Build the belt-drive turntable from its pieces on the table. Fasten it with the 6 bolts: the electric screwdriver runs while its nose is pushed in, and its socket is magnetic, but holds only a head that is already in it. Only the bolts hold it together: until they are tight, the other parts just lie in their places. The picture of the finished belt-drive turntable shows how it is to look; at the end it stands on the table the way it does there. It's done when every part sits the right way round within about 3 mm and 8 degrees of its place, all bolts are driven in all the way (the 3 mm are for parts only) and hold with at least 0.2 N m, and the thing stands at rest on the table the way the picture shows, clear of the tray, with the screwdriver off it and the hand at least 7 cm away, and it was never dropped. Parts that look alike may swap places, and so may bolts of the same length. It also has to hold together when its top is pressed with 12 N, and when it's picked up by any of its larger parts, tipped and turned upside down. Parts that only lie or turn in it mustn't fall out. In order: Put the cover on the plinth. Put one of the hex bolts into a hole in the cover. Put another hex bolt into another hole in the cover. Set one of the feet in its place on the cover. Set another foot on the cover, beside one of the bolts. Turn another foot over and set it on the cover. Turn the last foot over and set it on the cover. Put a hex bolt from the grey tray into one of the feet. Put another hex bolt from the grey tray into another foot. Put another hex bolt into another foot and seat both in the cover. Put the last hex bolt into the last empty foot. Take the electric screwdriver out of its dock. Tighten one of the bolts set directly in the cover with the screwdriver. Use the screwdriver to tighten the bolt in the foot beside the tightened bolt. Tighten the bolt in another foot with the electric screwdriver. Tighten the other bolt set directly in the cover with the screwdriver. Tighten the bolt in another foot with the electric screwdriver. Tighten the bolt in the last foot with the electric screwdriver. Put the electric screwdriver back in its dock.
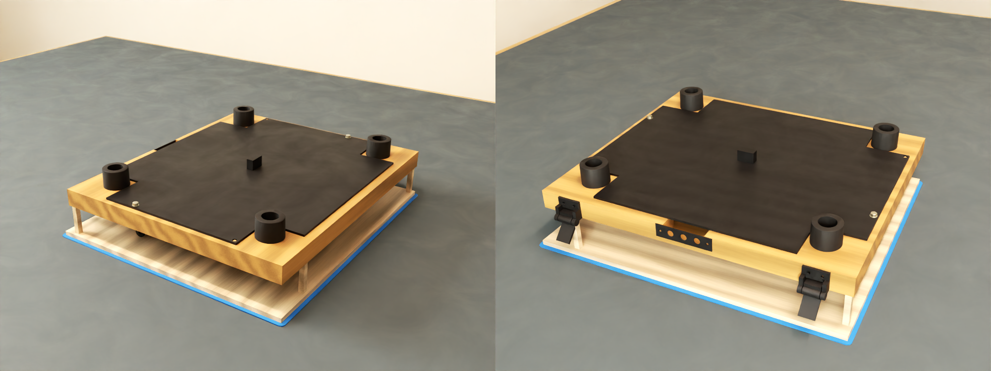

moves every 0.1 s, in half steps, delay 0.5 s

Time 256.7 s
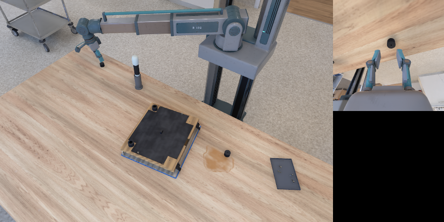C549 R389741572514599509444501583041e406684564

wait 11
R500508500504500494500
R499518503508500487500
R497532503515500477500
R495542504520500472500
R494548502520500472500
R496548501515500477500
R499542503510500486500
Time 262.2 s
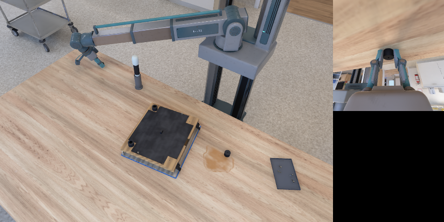C549 R388755574535591522444501583026e392700559

R506492506462500559500
R506494504460500559500
R506496506460500559500
R505498507460500559500
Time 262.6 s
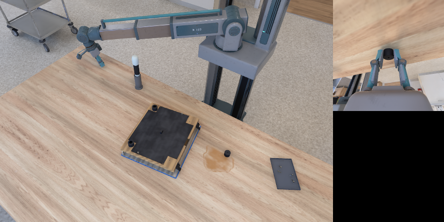C549 R388753574514599508444501583026e402695565

R504500505460502559500
R503502503460502559500
R503504503460500559500
R504506505462500559500
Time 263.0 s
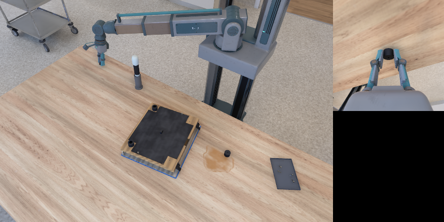C549 R389752575480597485443501582026e422693577

R506510504466500553500
R506510504470502545500
R503510503476502534500
R501508502483502523500
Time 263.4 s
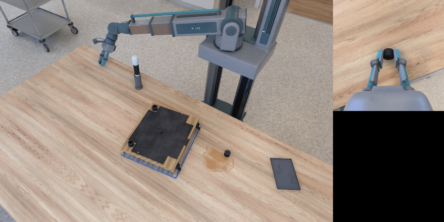C549 R390752575449578464443501582026e441701588

R501506502490500514500
hold
hold
hold
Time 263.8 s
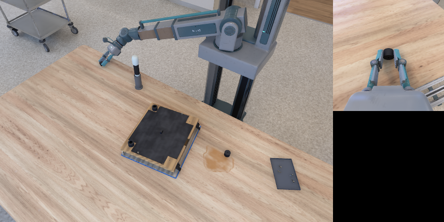C549 R390754575429551451443501582026e453715595

R499500498
hold
hold
hold
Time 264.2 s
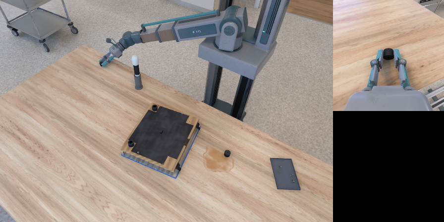C549 R390755576425541448443501582026e456721597

R500502500
hold
R500504500
R500504500
R500504500
R499504498
R500500500
